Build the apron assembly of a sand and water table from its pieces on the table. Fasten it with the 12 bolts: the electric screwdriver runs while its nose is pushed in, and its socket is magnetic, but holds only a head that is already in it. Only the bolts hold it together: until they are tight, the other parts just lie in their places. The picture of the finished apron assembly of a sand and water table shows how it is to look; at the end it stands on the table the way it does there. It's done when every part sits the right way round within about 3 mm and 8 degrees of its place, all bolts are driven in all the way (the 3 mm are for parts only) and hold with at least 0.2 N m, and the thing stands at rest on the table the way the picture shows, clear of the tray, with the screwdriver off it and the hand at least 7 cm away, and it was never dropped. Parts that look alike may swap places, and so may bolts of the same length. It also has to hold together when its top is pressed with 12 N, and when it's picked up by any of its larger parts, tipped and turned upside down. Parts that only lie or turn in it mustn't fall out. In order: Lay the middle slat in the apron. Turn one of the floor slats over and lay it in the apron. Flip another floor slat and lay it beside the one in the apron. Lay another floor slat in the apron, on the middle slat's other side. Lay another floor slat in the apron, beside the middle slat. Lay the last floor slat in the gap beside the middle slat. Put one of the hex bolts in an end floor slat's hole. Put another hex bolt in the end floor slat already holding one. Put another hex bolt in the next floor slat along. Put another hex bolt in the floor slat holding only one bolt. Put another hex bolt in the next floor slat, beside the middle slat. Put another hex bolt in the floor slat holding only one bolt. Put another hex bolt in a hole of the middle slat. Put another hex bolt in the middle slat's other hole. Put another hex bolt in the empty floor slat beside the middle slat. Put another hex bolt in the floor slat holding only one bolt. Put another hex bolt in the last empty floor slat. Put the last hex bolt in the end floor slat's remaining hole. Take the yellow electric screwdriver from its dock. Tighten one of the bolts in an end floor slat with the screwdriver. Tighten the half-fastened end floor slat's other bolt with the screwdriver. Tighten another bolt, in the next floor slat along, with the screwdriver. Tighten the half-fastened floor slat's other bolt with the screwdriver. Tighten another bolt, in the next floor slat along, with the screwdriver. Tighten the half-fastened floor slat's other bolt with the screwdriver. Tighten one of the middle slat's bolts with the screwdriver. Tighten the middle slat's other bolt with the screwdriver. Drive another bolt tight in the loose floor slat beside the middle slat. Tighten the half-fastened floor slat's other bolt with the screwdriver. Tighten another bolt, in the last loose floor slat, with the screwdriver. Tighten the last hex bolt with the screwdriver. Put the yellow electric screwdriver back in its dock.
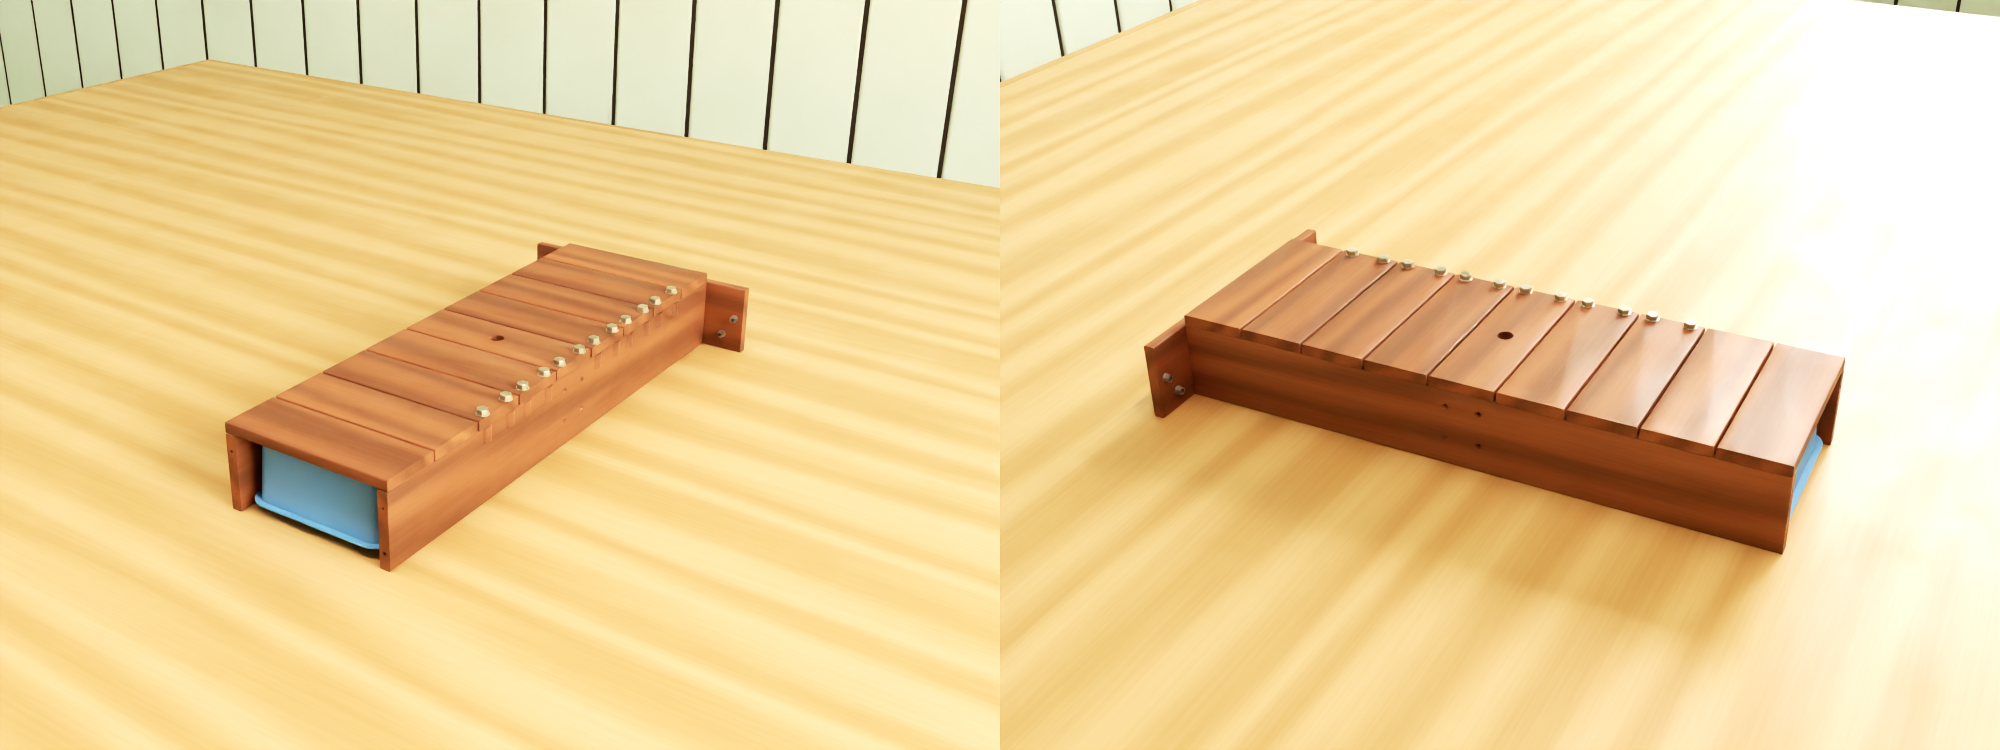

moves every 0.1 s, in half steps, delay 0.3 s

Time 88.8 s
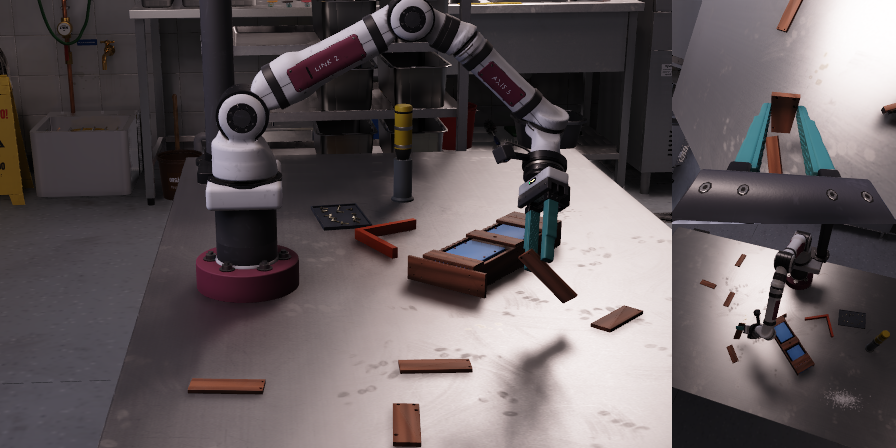C518 R575634617482569430453557568032

R490504533506474568500
R492516530505482552500
R493526524503488534500
R496526511
